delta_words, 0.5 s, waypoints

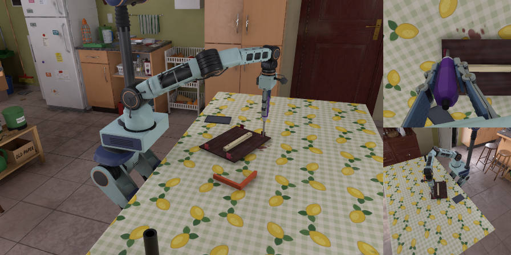R 348 566 1352, 1 100 2, -48 2 -88, 28. Base. Camera 726, -1 43 90, 100 3 0

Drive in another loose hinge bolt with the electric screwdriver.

R down 5 tipnear 1 close 10 B500500500
